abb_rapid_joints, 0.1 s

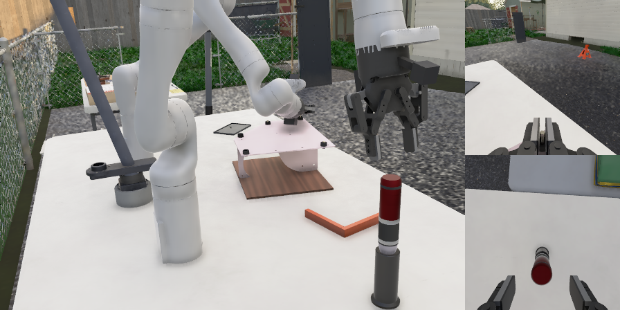R joints -57 12 -20 100 16 61 -56, 351 -638 286, 2 -22 -97, -100 -6 0, 60. L joints 53 58 -7 83 -112 -89 37, 549 93 162, 59 73 -34, 77 -64 -2, 6. Camera -79 -1207 510, 28 91 -32, 95 -31 -6
T_ROB_R: MoveAbsJ [-56.6,12.0,-20.3,99.6,15.9,61.4,-56.0], vmax, fine, tool0;
T_ROB_R: g_MoveTo 60.4;
T_ROB_L: MoveAbsJ [52.7,58.2,-6.8,82.9,-111.5,-89.2,36.7], vmax, fine, tool0;
T_ROB_L: g_MoveTo 6.1;

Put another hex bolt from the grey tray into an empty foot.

T_ROB_L: MoveAbsJ [52.7,58.7,-6.8,82.8,-111.5,-89.0,36.4], vmax, fine, tool0;
T_ROB_L: g_MoveTo 5.2;
